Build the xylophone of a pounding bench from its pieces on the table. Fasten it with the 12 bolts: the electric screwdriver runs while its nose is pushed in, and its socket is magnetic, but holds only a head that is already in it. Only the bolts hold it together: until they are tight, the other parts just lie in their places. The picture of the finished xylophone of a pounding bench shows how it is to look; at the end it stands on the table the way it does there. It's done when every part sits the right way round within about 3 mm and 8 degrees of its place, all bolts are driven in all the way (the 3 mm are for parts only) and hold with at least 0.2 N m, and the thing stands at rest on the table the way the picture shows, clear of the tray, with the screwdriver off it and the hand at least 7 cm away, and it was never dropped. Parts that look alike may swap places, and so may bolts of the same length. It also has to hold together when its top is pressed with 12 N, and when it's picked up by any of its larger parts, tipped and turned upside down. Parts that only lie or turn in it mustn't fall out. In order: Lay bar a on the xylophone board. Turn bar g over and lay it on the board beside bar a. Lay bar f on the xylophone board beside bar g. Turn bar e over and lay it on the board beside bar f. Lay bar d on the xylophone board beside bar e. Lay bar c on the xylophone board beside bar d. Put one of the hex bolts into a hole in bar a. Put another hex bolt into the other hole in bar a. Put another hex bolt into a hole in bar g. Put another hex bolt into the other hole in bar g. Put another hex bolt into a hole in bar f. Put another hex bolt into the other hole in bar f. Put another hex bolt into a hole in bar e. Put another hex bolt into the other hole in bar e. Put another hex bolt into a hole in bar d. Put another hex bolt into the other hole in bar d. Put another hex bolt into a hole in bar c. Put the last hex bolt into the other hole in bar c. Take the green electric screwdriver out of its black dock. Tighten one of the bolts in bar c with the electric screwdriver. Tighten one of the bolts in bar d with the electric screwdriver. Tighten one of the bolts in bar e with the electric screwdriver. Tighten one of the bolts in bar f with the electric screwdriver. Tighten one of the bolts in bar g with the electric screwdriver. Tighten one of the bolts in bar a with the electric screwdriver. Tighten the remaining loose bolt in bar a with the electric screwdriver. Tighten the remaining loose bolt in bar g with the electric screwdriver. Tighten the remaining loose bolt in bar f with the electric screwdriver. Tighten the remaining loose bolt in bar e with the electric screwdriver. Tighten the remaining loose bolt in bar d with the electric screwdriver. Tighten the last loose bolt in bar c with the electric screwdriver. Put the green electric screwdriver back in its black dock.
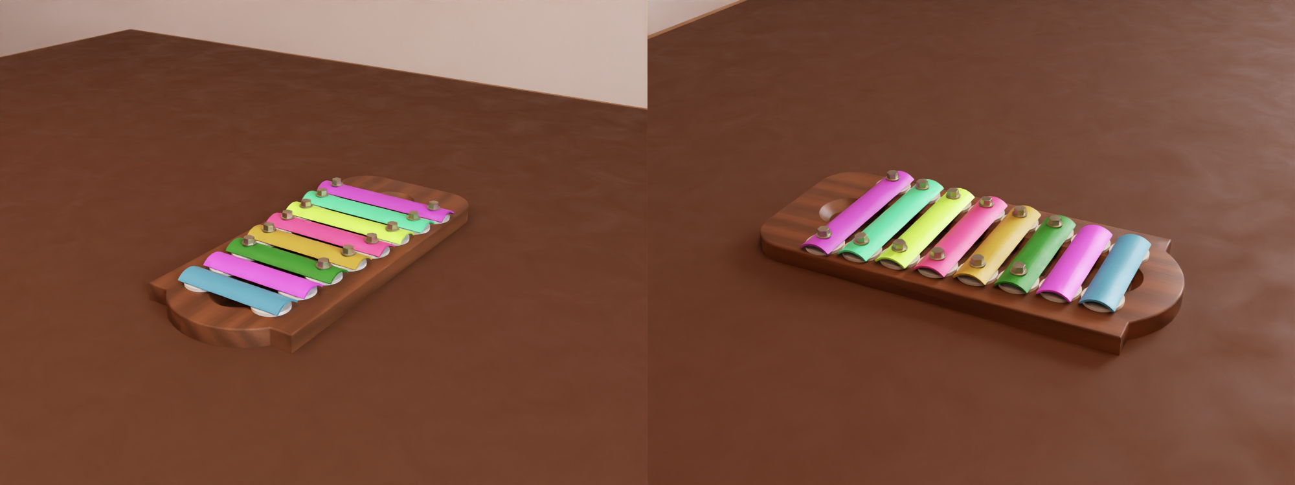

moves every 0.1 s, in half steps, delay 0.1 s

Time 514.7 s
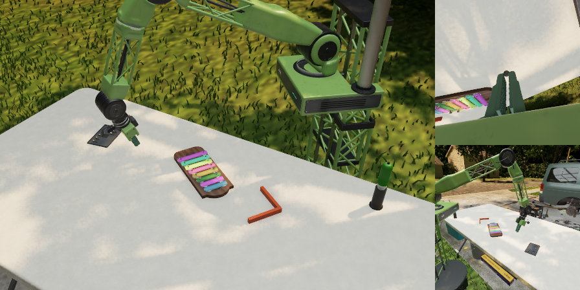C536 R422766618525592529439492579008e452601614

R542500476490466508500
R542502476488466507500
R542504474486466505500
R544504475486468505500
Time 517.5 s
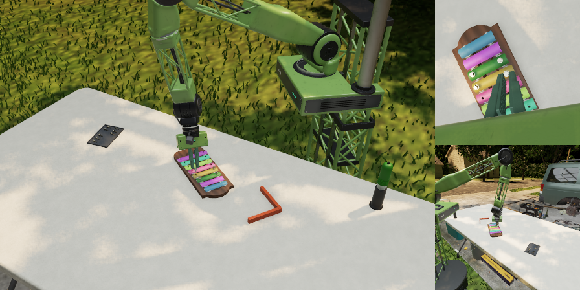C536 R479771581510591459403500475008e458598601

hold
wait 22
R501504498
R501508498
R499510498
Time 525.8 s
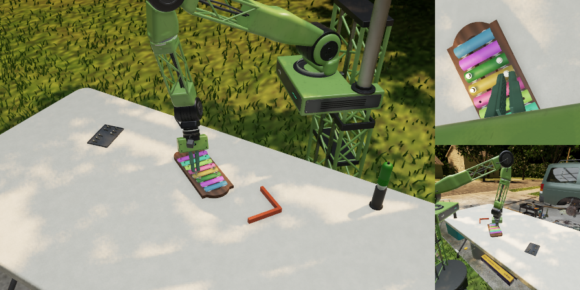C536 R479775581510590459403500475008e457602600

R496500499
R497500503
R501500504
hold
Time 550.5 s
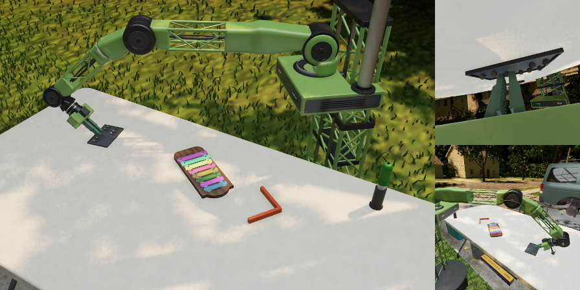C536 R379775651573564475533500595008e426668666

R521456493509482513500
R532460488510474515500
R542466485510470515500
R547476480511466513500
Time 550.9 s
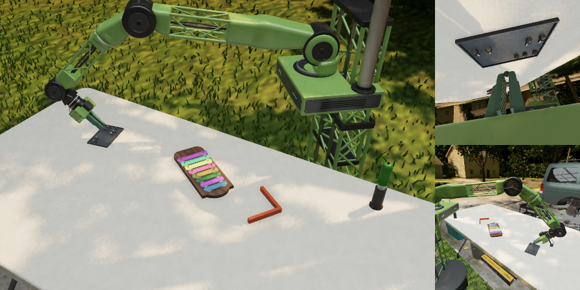C536 R386766648568573492515496599008e429643657

R549486480509466511500
R549496480506466510500
R548502482504464509500
R547500480504464509500
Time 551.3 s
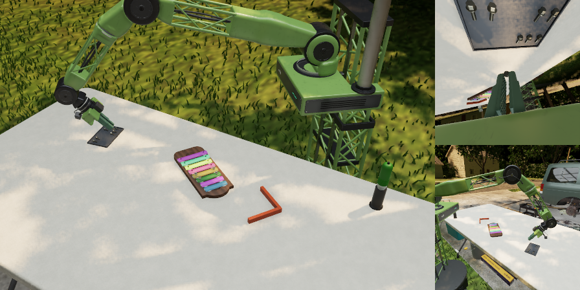C536 R397764644561578513490492599008e434628645

R547500480504464509500
R547498482502464509500
R545500481500464506500
R545502481498464506500
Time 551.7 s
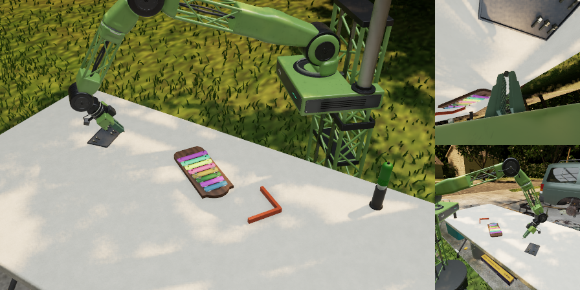C536 R407765640550581530463489592008e439617633

R543502481496466505500
R544498483497466503500
R542500483495464503500
R540500482493464502500
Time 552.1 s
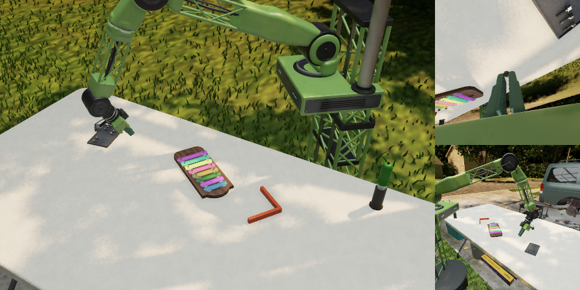C536 R416765636538584540440490579008e445609624

R540498482493466502500
R541498480493466502500
R543500479491464502500
R545502479490466499500
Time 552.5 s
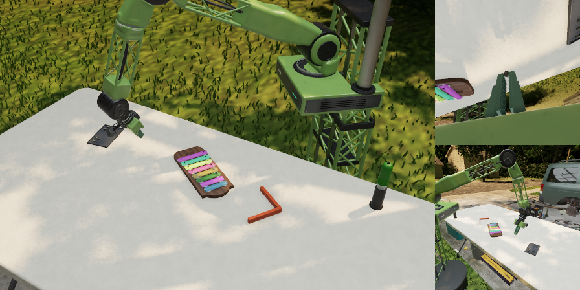C536 R425765632525587543421493560008e450602617

R545502479490466499500
R545502479488466499500
R545500479488466499500
R543498479487468496500
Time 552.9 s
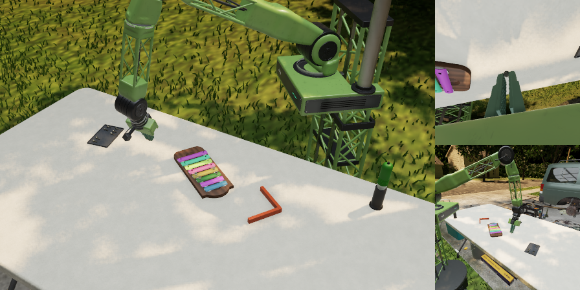C536 R435766627514590541407497538008e455596611

R543500479487468496500
R543502481485468496500
R543500479485468496500
R545498481483468495500
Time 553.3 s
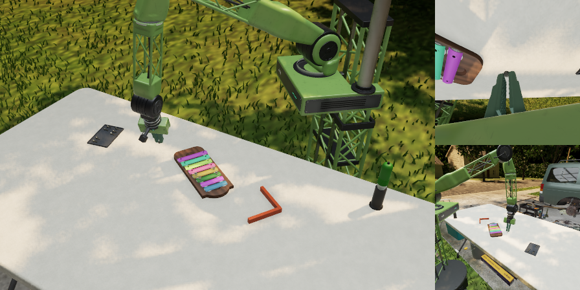C536 R443766623508594534401502517008e458592609

R545498479481470495500
R545500479481470495500
R544502477481470495500
R546500475479472494500
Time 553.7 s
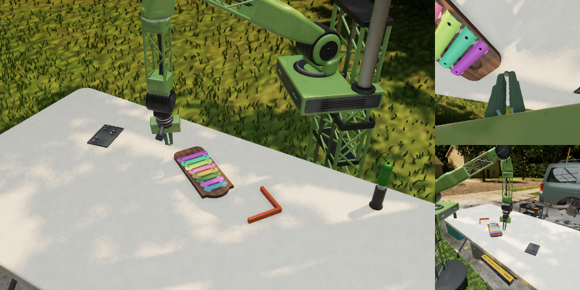C536 R454766616504598521401507489008e462588607

R548498476479472492500
R548500476479472492500
R550504477477472492500
R554504478475474491500
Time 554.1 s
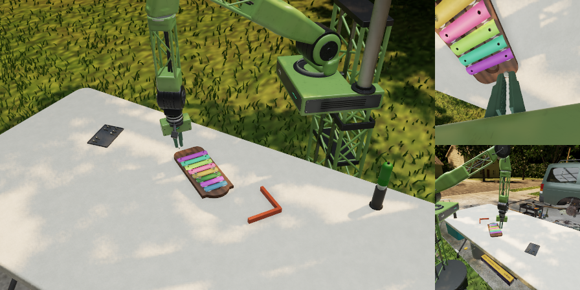C536 R463766611506599508405508469008e463586608

R554502478475476491500
R554502478476476489500
R556502478474476489500
R556504478472478488500
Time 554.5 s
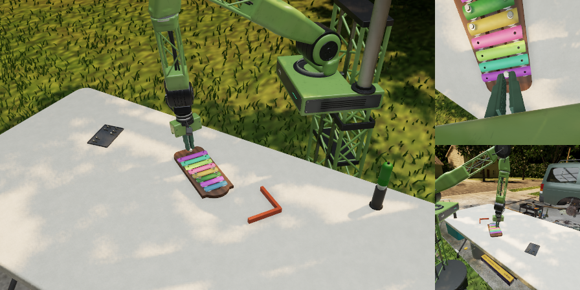C536 R476766604514598489415506447008e462587609

R555504482473478486500
R549506480475480487500
R543510481476482489500
R534512482482486491500
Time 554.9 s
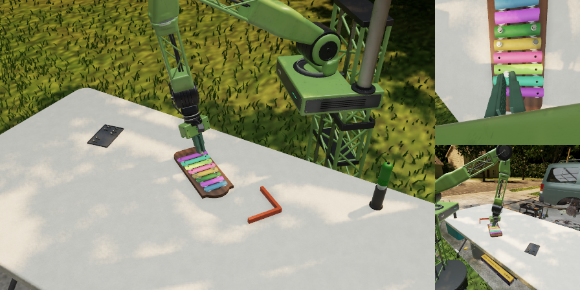C536 R487767599525593474425501434008e457593611

R524510488488490492500
R519510491493494496500
R515512492
R510510494
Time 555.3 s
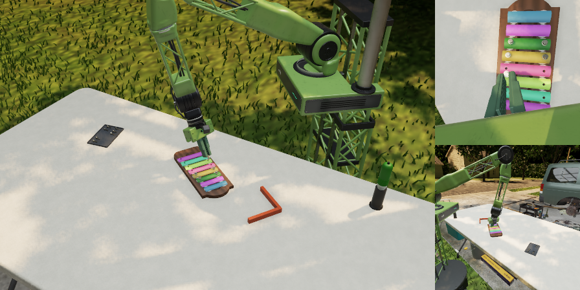C536 R492769597530590469429500430008e455596611

R505508495
R503506497
R505504497
R504502499
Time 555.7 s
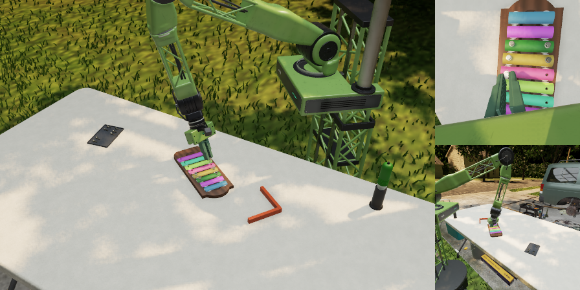C536 R493771596530591469429500430008e455599608

hold
R502502501
hold
hold
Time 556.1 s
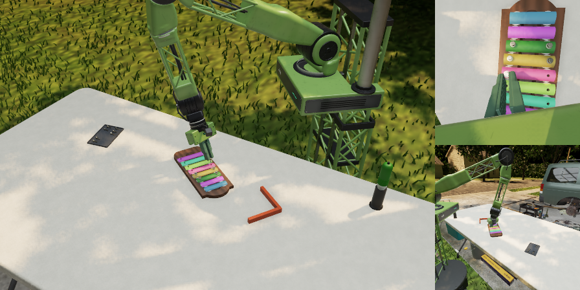C536 R494771596530591469428500430008e455599608

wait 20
R498504499
R500508500
R500510500
R502510501
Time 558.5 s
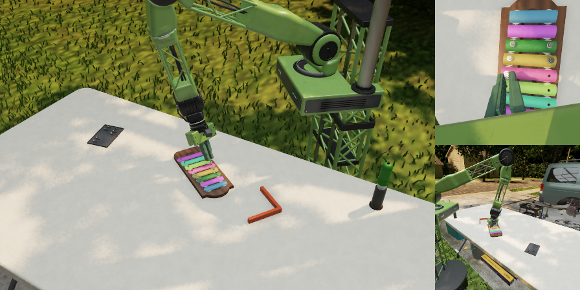C536 R493773596530591469429500430008e454601608

R502508501
R500504500
R498502499
R498504499
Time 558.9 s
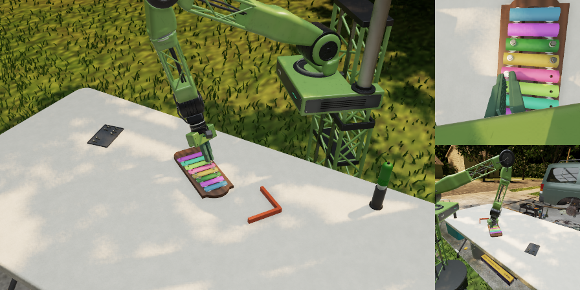C536 R494774596530590469429500430008e453602608

hold
R497504497
R499504498
R501504496
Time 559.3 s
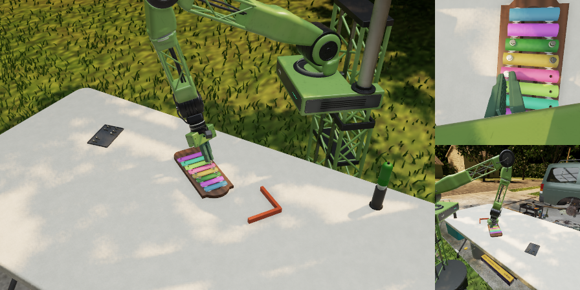C536 R493774596530590469429500430008e453602608

R502504499
hold
R501500502
R501498504
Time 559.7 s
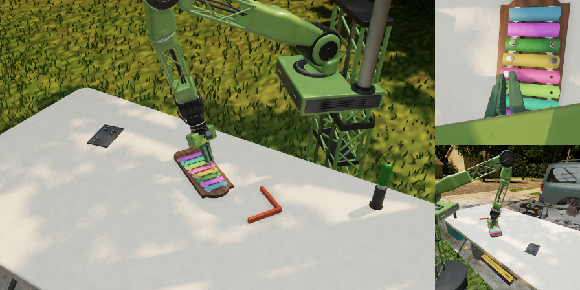C536 R494774596530591469428500430008e453603607

R499500502
hold
hold
R501500498
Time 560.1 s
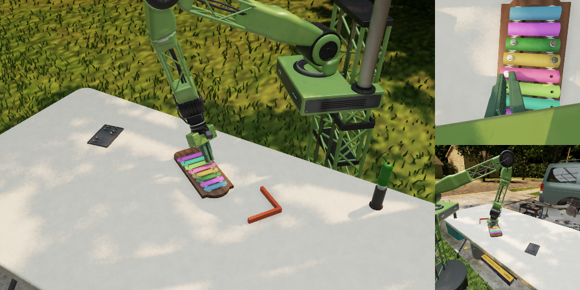C536 R494774596530591469428500430008e453603607

hold
R501502498
R500504500
R500506500
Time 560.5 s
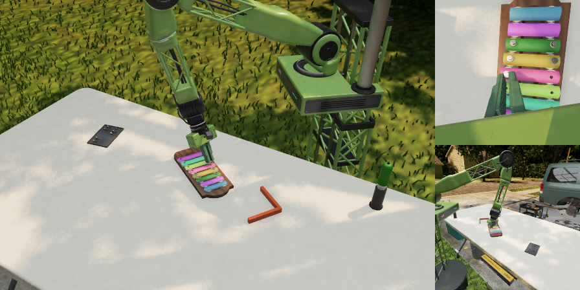C536 R494775596530591470429500430008e453603607

R500506500
R500506500
hold
hold
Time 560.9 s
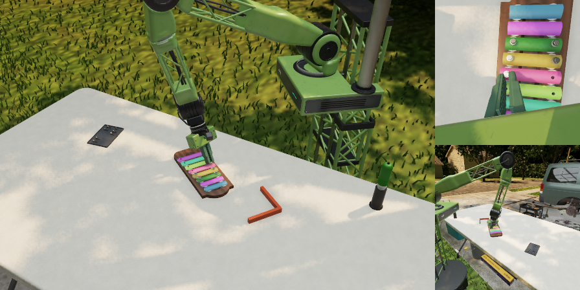C536 R494776596530591469428500430008e453605607

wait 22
R502500501500500500514
R502500501500500500506
hold
hold
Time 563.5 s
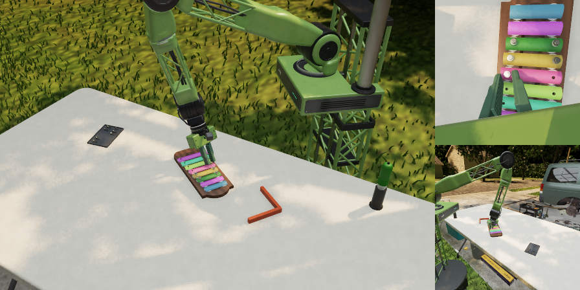C536 R494776596529591469428500430013e453605607

hold
hold
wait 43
R496492501502502501500
R489476503504502501500
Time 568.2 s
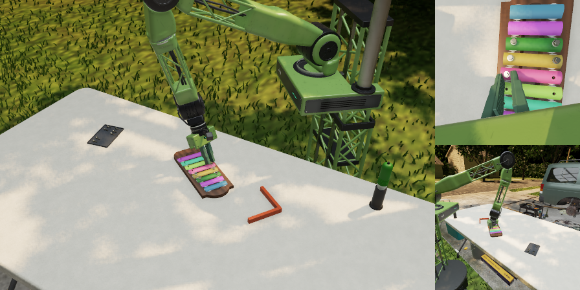C536 R494776596529591470428500430014e453604607

R481468507509506505500
R474472511518512509500
R465478513524516511500
R455482519526520511500
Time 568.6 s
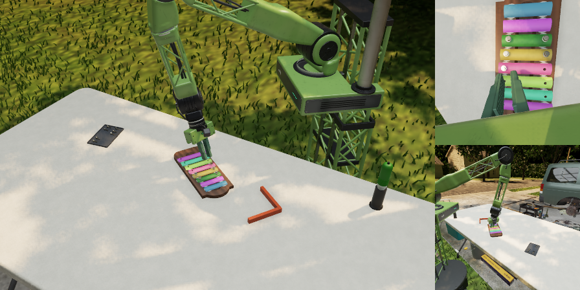C536 R489770598523594477424503435014e459593606

R449490525526524509500
R447496525526524509500
R447498525526524509500
R448498523526526509500
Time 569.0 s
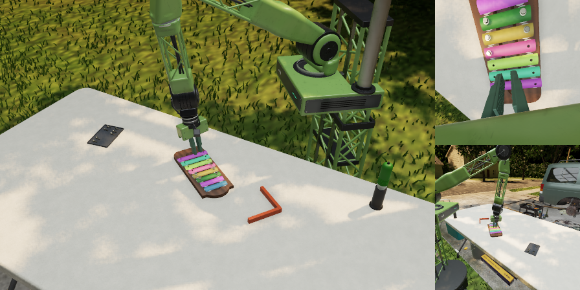C536 R478768604514599493413509451014e462588605

R448500523525526509500
R445500520525528509500
R444498522523528508500
R447498521523528506500
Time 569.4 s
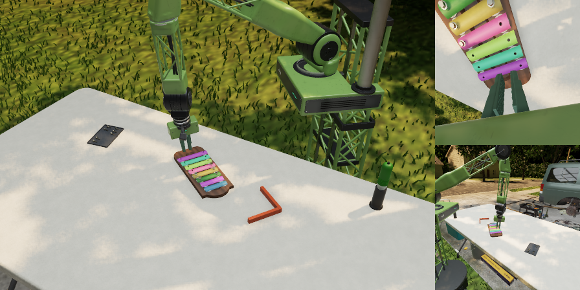C536 R467768609508599509404510472014e463588605

R449498521523530506500
R450500517521530506500
R452500518519530505500
R450500517519532505500
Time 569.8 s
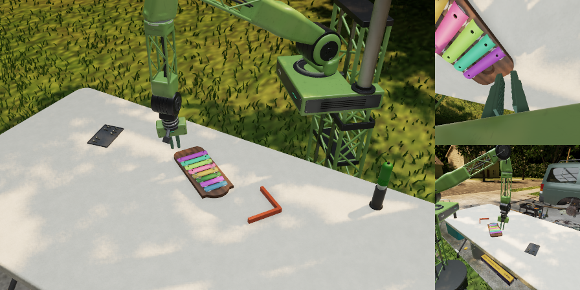C536 R457767614508597521401509494014e462589605

R452500518517532505500
R453500518517532505500
R455500521515532504500
R455500521515532504500
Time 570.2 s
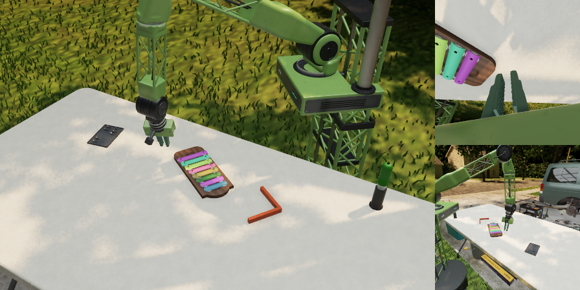C536 R445767619512594533403505523014e458594607

R454500523513532504500
R455500519514534502500
R456502517512534501500
R456502515512534501500
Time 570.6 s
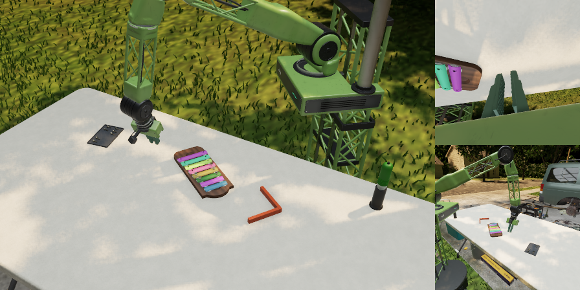C536 R437767624519590538410500544014e455597610

R456500517510534501500
R456500517510534501500
R454500516509536498500
R454498516509536498500
